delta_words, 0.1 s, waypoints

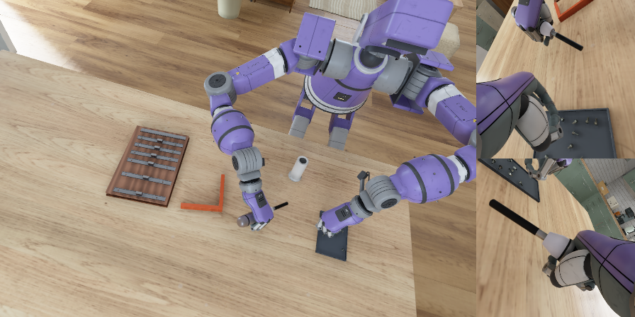R 158 871 377, -19 95 -24, 67 -6 -74, 0, tips 36 63 103, 20 36 70, 5 35 69, -9 32 64. L 397 859 378, 18 98 -2, 95 -17 26, 0, tips 18 -40 106, 19 -53 108, 7 -45 62, -10 -43 56. Base. Camera 902, 11 81 58, 99 -13 0

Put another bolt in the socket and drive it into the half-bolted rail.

R right 1 down 1 away 2 tipaway 0t498501499i501510488m500508490r499510489 L left 17 up 12 away 19 tipnear 1 cw 14 tipleft 1t500497499i500505497m500500500r500500500 B500500500
